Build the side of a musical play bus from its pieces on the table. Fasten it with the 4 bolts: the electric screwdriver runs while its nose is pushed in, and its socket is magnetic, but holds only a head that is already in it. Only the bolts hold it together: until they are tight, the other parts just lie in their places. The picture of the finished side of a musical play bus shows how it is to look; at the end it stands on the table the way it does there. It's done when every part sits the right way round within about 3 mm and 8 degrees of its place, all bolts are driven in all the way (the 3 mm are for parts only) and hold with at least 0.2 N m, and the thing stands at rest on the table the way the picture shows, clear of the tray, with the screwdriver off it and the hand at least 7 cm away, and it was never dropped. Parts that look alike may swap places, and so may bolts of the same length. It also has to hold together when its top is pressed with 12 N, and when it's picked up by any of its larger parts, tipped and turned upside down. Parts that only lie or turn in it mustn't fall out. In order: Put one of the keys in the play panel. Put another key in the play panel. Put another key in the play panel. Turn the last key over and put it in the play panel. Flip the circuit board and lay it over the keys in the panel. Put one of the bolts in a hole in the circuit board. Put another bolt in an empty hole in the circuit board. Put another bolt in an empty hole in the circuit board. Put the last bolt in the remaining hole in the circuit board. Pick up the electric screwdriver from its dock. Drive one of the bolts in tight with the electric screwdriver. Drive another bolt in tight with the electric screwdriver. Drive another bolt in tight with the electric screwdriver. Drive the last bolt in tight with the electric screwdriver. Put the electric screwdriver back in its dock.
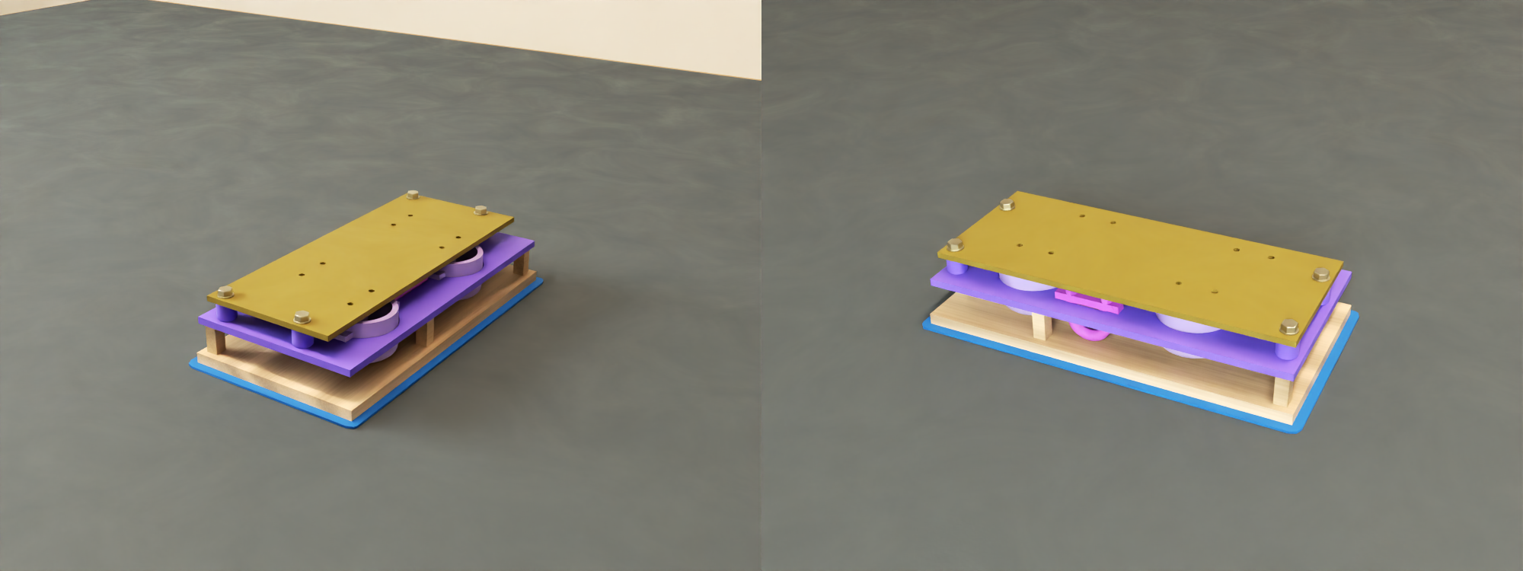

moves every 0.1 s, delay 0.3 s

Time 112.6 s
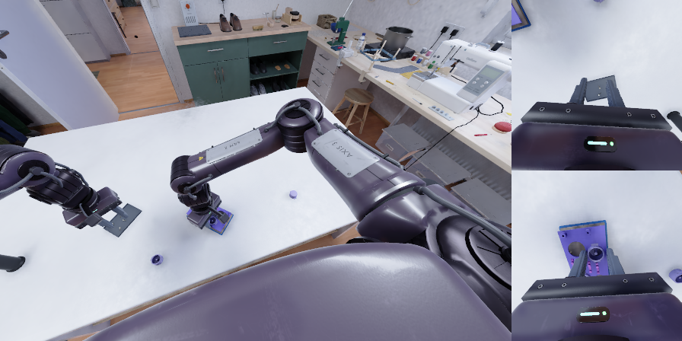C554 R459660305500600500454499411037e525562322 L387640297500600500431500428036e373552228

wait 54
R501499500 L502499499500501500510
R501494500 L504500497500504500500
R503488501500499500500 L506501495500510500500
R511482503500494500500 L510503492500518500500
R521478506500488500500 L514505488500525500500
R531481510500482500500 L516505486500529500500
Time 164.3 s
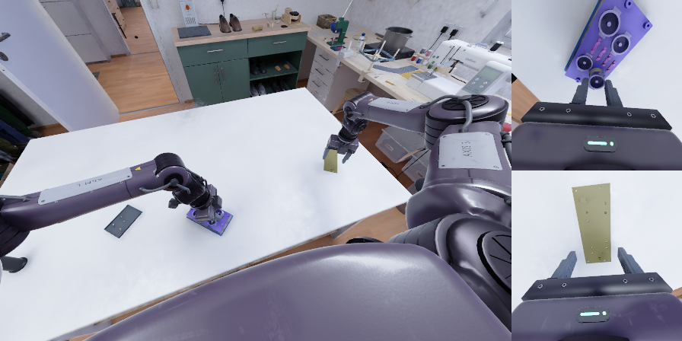C554 R591658380500600500596500474079e596554313 L465655311519598510493492599031e393567265

L497504499500500502500
L498504499499500504500
L500503499497500506500
L501502499496500508500
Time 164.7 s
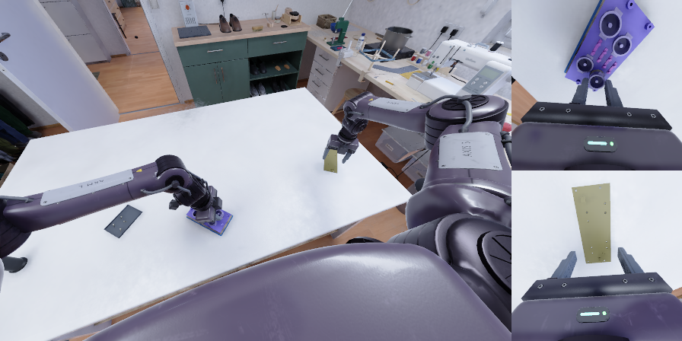C554 R591658380500600500596500474079e596554313 L465657311517598510493491599031e393567265

L501502499496500507500
L500503499497500506500
L500504499498500505500e515496511
L500504499498500503500
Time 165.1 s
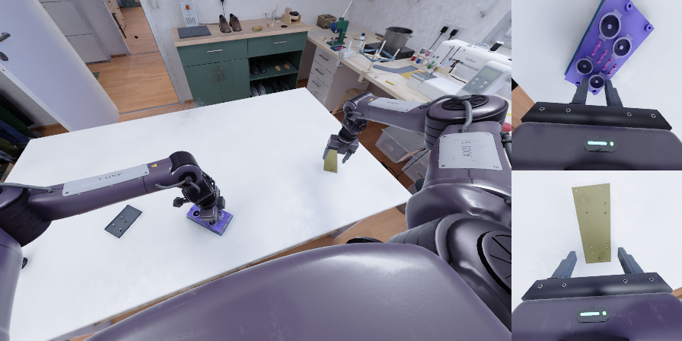C554 R591658380500600500596500474079e596554313 L465658311508600505494495600031e398567270

L501503499499500502500e510494508
L500503498499500502500
L500502499e508496506
L500501499499500501500
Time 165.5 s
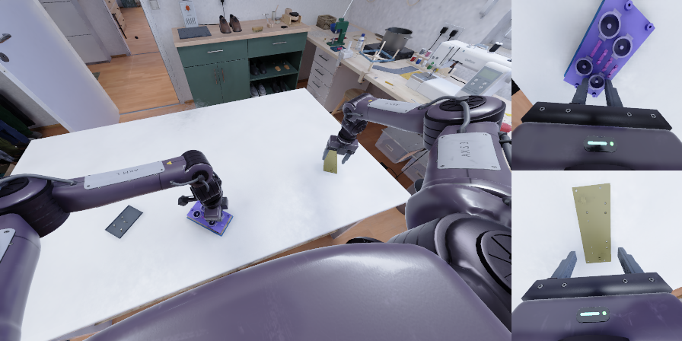C554 R591659380500600500596500474079e596554313 L465661311501600502494498600031e404567275

hold
R499499499
hold
hold
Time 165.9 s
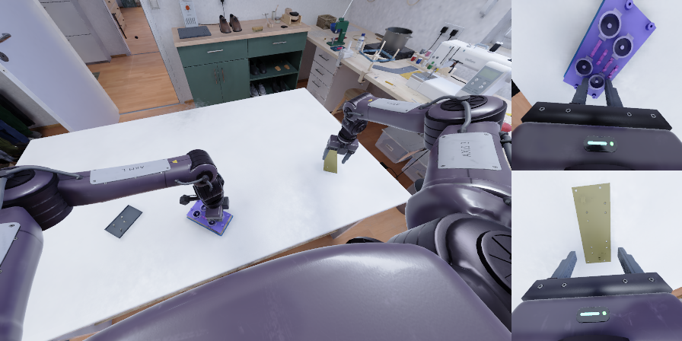C554 R591659380500600500596500474079e596554313 L465661311499600500494500600030e407564277

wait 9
L500501499501500500514
L500501499501500500506
hold
hold
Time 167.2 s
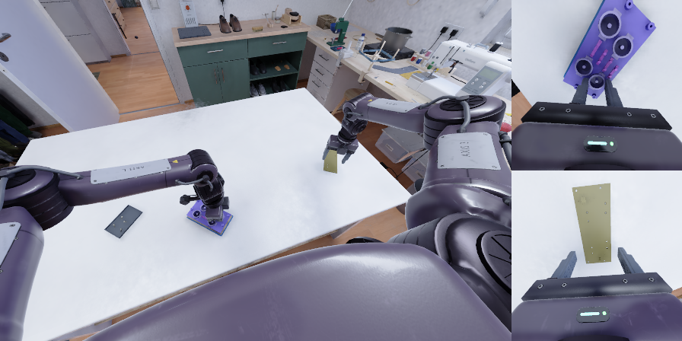C554 R591659380500600500596500474079e596554313 L465661311499600500494500600030e407564277

hold
hold
hold
hold
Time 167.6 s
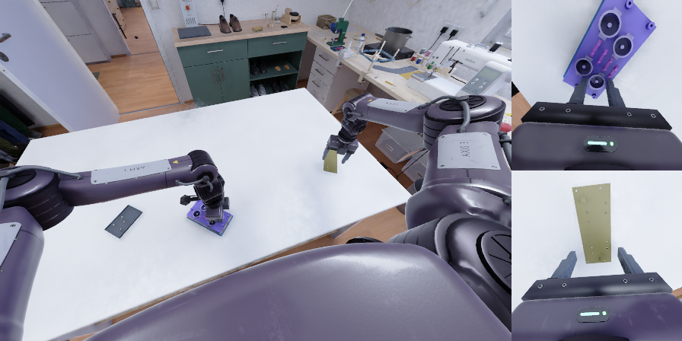C554 R591659380500600500596500474079e596554313 L466662311499600501494499600036e407564277

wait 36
R500500498
R500502499
R500505499
R500509499
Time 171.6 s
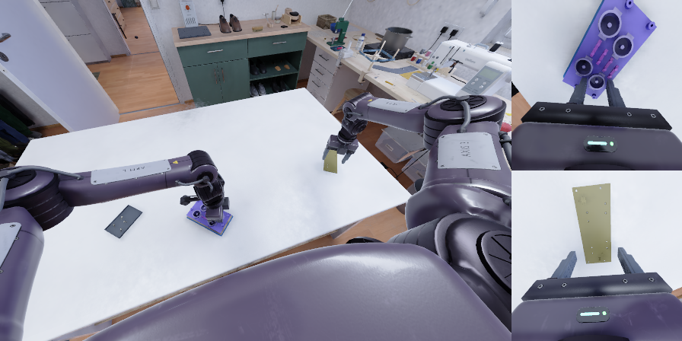C554 R591659380500600500596500474079e596554313 L466662311499600501494499600036e407564277

R500512498
R499512499501499500500
R499510499
R499508499
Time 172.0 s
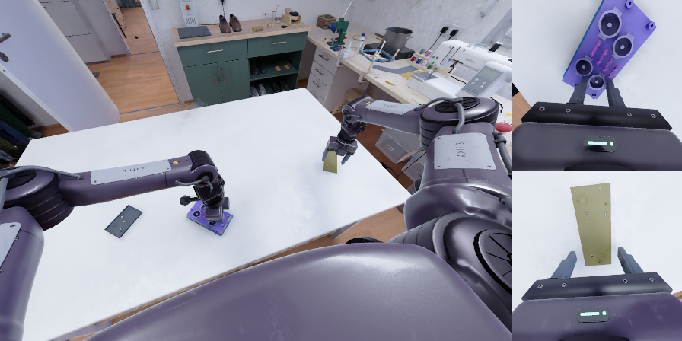C554 R591663380500600499596500474079e594557314 L466662311499600501494499600036e407564277

R500505498
R500502498
hold
hold
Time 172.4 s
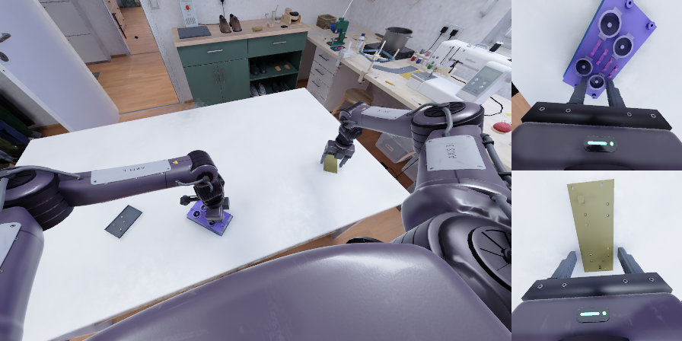C554 R591667380500600500597500474079e593559315 L466662311499600501494499600036e407564277

R500500498500500500495 L500499499
hold
hold
hold
R500500498500500500495
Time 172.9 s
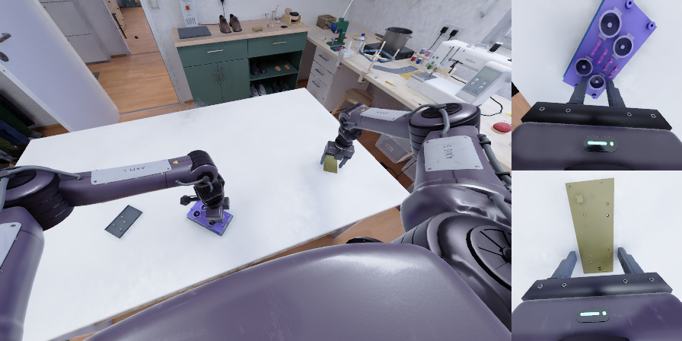C554 R592668380500600500597500474079e593559315 L466662311499600501494499600036e407564277

hold
R499500498500500500495
hold
R499500498500500500495
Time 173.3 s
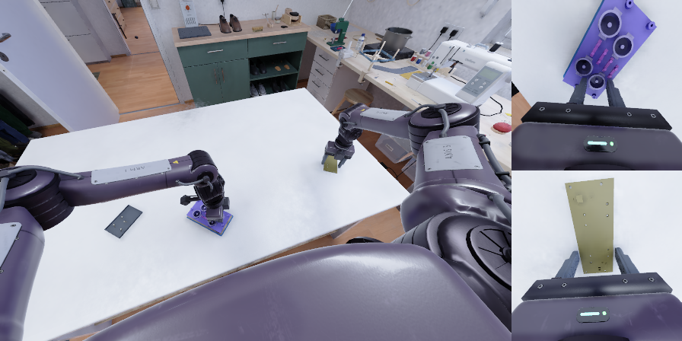C554 R592668380500600500597500474068e593559315 L466662311499600501494499600036e407564277

hold
R499500498500500500495
hold
hold
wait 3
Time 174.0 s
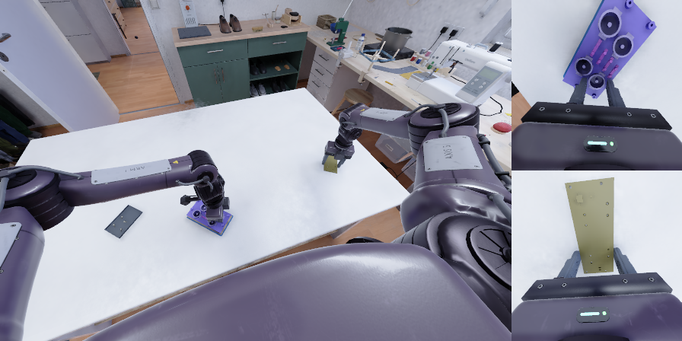C554 R592668380500600500597500474063e593559315 L466662311499600501494499600036e407564277

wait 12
R499497498 L500497499
R499491497 L500491498
R496480496500499502500 L501482499501502497500
R488468493499498505500 L502472502503506493500
R476465488498497509500 L504469505506511488540
R464470482496494515500 L508475508509515483540
R457477478495492519500 L509482511512518480540
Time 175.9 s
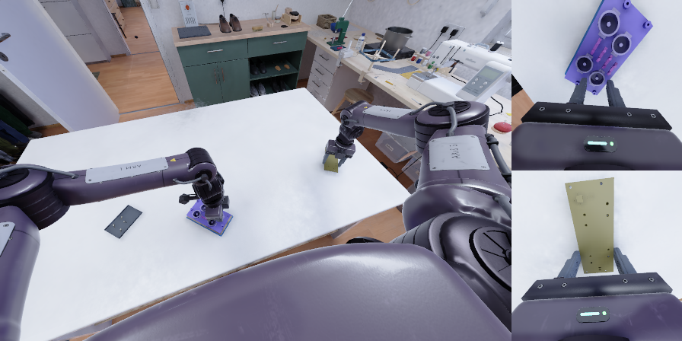C554 R590663379498600499597502475063e597555312 L466656311502600502497498600036e403561275

R454482476494492522500 L509486511513519479540
R452484474494492523500 L509486511515518479540
R452484473496492523500 L509486511517518480526
R451484472497492523500 L510486511518517481500e484508475
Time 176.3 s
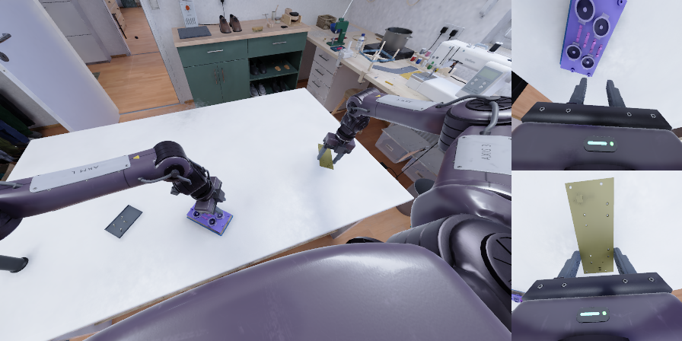C554 R577652373479598494596520483063e602552309 L469647315525596512515484598037e392560266

R450485472497493524500 L510486510519515481500
R451485473497494524500 L510486511521514481500
R452486473498494524500 L510486511522513482500
R453486474499494524500 L510486511523511482500
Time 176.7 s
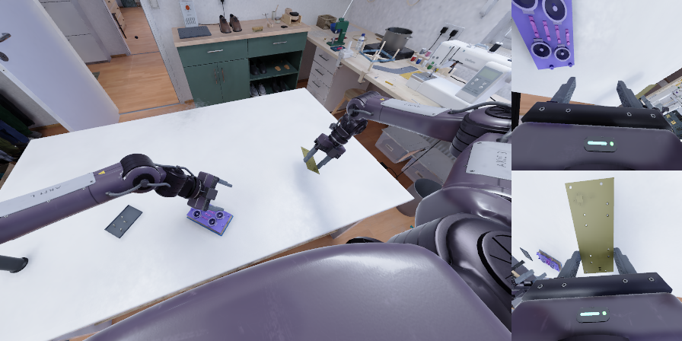C554 R556645361449584483586551492063e606554304 L474640321557579523531454583078e383564253

R452487473499495524500 L510487510524509482500
R451487473499496524500 L509487510525507483500
R451486474500497524500 L509487510525506484500
R452485475501498524500e497515501 L509488509524505485500
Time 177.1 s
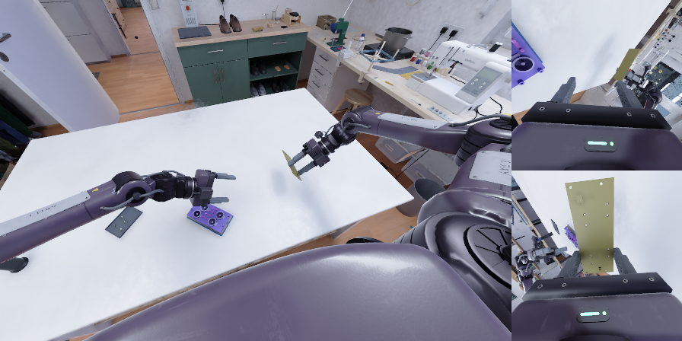C554 R532638348422557473560580497063e610559300 L479633327582547532527418551078e381573245

R453484476500498523500 L508489507521504487500
R457484477500498522500 L506490504516503490500
R462487480500499519500 L503493502510501493500
R470490483500500515500 L501496501505500496500
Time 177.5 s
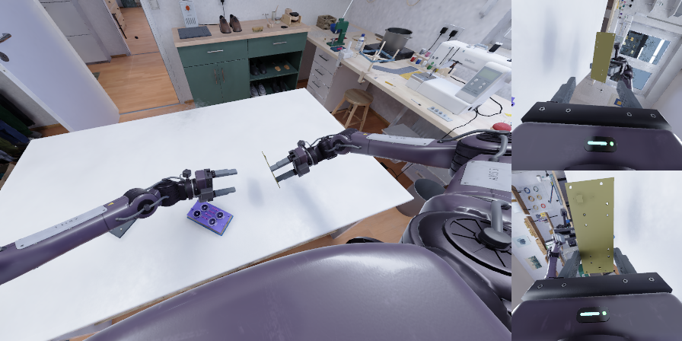C554 R513633339410530469532595499063e610564300 L482629331592517535511402519078e384580245

R481494488500500509500 L501498500502500498500
R490497492500500505500
R495498496
hold
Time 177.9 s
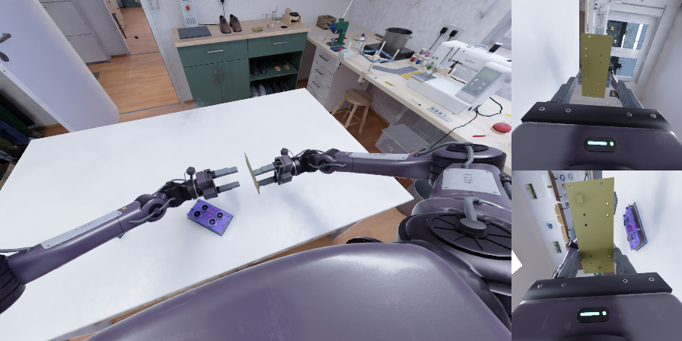C554 R497627330406504466504600499063e606573301 L484626333594501534501400501078e387585246

hold
hold
hold
R500500499501500500500
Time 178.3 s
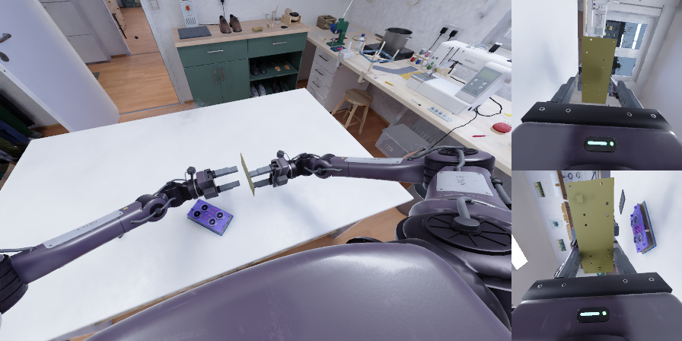C554 R494626328406500466500600499063e605575301 L484626333594500534500400501078e387586246

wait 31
L500499499
L502499500
L505500501
L508500501501501500500
L510500501
L510500502
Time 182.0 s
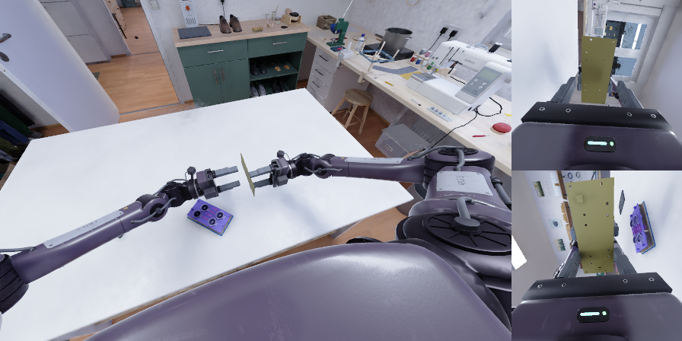C554 R494626328406500466500600500063e605575301 L485626333594500534500400501078e387586247

L510499503
L509499502
L507499500
L505499500
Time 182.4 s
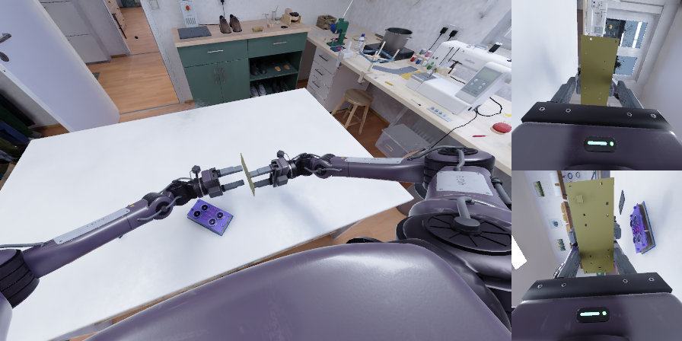C554 R494626328406500466500600500063e605575301 L489626334594500533500400500078e389587249

L503499500
hold
L500500499
L500500499500500500495
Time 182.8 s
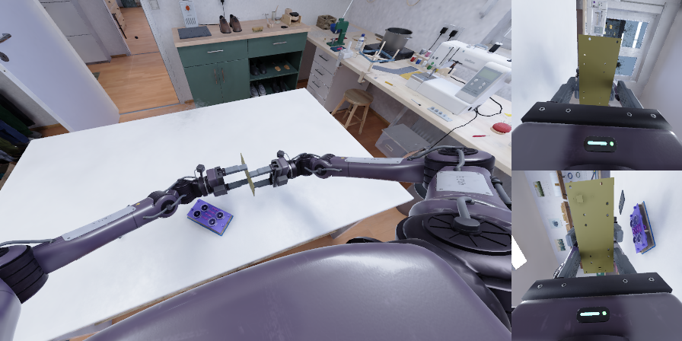C554 R494626328406500466500600500063e605575301 L493626336594500533500400500078e391588251

hold
hold
hold
L499499498501500500495
hold
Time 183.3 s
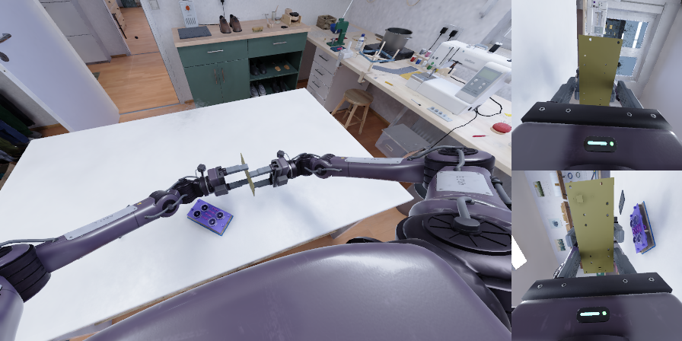C554 R494626328406500466500600500063e605575301 L493626336594500533500400500078e392588251

L499499499500500500495
hold
L500499499500500500495
hold
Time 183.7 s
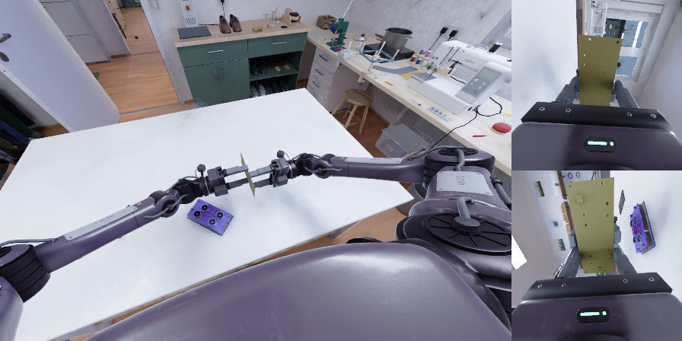C554 R494626328406500466500600500063e605575301 L493626336594500533500400499068e391588251

hold
L499498499500500500505
hold
hold
hold
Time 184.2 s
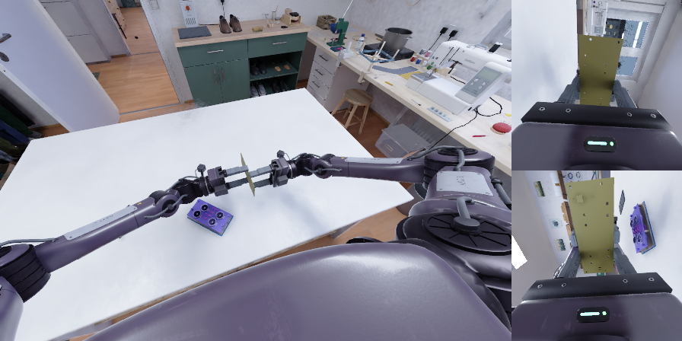C554 R494626328406500466500600500063e605575301 L493626336594500533500400500063e392588251

R500500498500500500515
hold
hold
hold
hold
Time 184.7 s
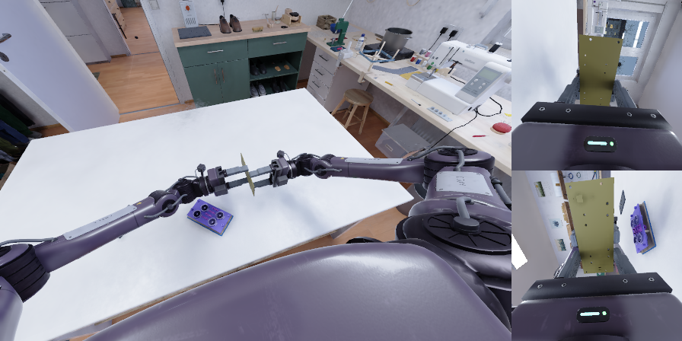C554 R494626328406499466499600500063e605575301 L493626336594500533501400500063e391588251

L500500498
hold
hold
hold
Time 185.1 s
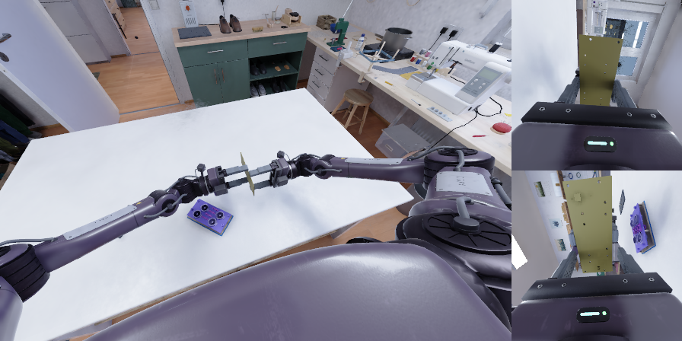C554 R494626328406499466499600500078e605575301 L493626336594500533500400500063e391588251

hold
hold
hold
R499499499
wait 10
R500499499 L498499498
R503499500 L495499497
R508499501 L492500494499500502500e494493499
R515500504 L486506489492499508500
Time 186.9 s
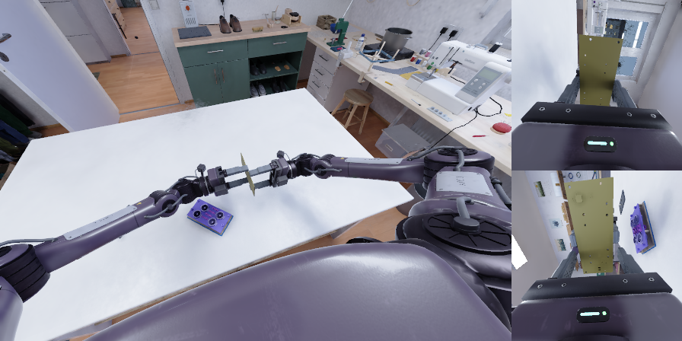C554 R494626328406499466499600500078e605575301 L493626336594500533500400500063e391588251

R521500506 L480511486484498515500
R524500507 L478514484480497520500
R524499507 L480516484479496522500
R519499505 L481516485479495523500
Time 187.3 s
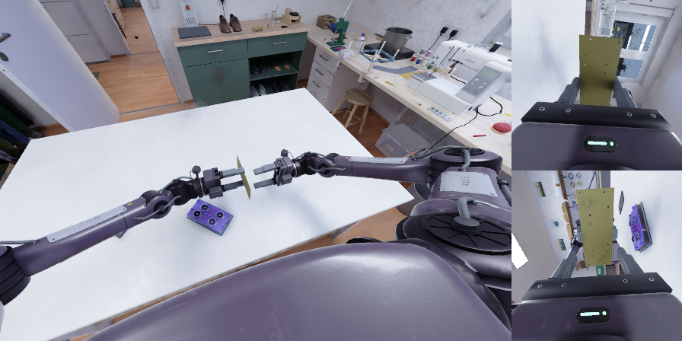C554 R499626330406499466499600500078e606574300 L488628333593511534509401509063e388584249

R513499502 L480516486479494523500
R506499500 L480515486479492523500e501474514
L480514485480491523500
L480515484482490524500
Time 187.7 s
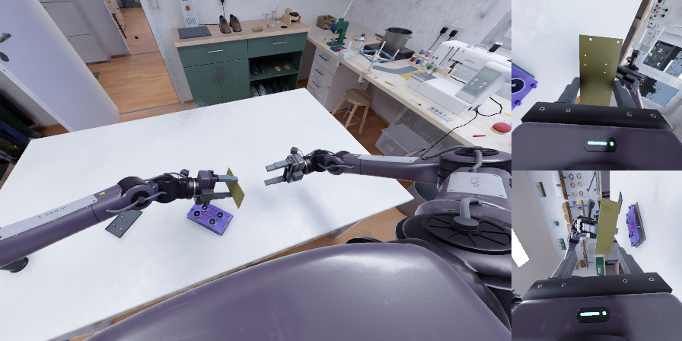C554 R509626333406499466499600500078e609572298 L479635326580551530537417541063e381571248

L480515484483489524500
R500499499 L481517484484488524500
L481518484485487525500
L481517484487487526500e531489535
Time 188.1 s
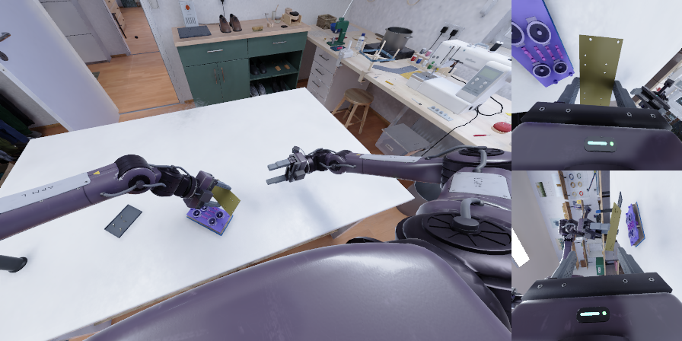C554 R510625333406499466499600500078e610571297 L470641320552583520553450569063e383560254

L482516485488487524500
L487517488491490518500
L493518493495495511500
L497513496498498505500
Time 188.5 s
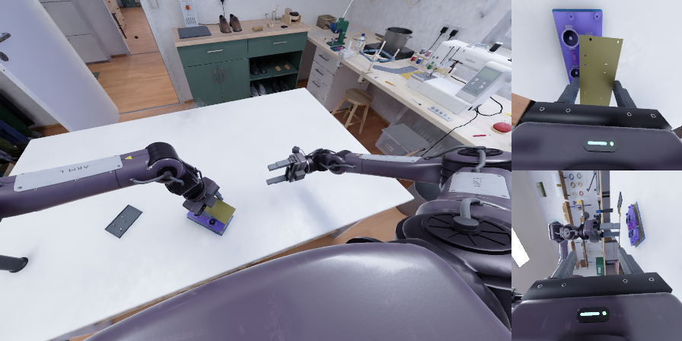C554 R510626334406499466499600500078e609571297 L461650313515599507549487586063e392556267

L499507498
hold
hold
hold
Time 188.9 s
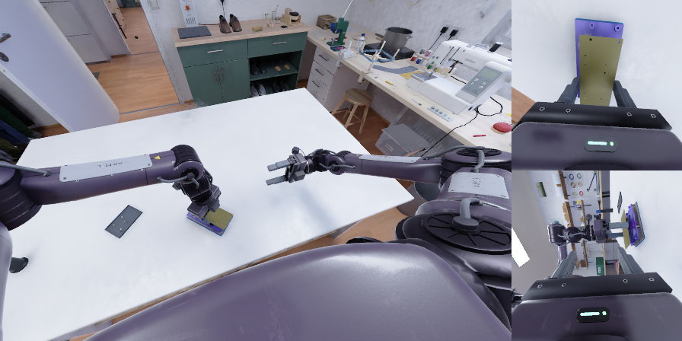C554 R510626333406499466499600500078e609571297 L458656310500600500543500590063e401557274

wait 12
L499500499
L497500500
L495501501
L492503503
L491505503500499500500
